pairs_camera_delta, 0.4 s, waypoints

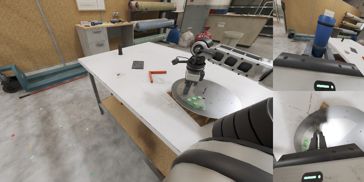R 244 0 535, 0 79 62, 38 -57 73, 7. L -464 19 185, -34 -57 74, 94 -22 27, 34. Base. Head -40 38. Camera 396, 0 -79 -62

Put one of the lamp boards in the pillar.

R: position x=+3 y=+1 z=-1 rotation rx=-0.4 ry=-0.2 rz=-0.6 grip=-6 | L: position x=+1 y=-1 z=+0 rotation rx=+0.0 ry=-0.6 rz=-0.5 grip=-34 | base forward=+0 left=+0 turn_left=+0.0 | head pan=+0.5 tilt=-0.1
